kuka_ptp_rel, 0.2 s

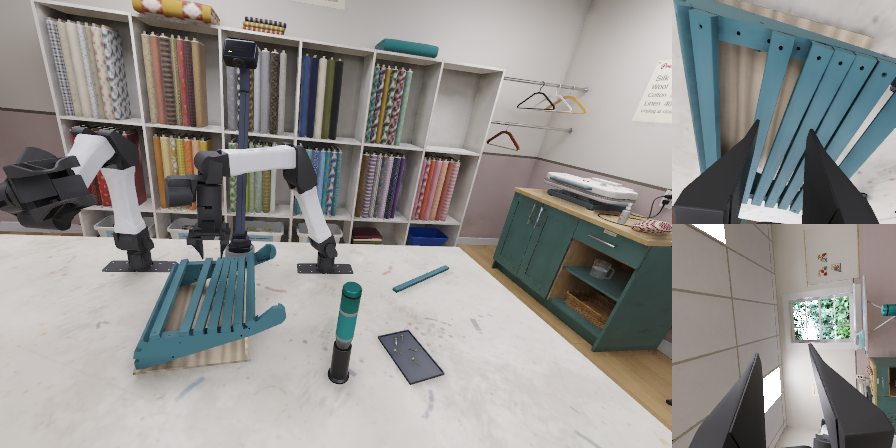R joints -7 3 121 -85 25 -42, 481 -210 389, 38 87 32, 11 30 -95, 44. L joints 62 24 70 82 98 69, 224 -43 138, 16 1 -99, -12 99 -1, 44. Camera 990 135 556, -91 18 -37, 15 98 11

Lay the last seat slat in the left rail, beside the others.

L: PTP_REL {A1 -6.43, A2 -4.12, A3 3.25, A4 0.00, A5 -1.61, A6 0.11}
L: GRIP(43.5)
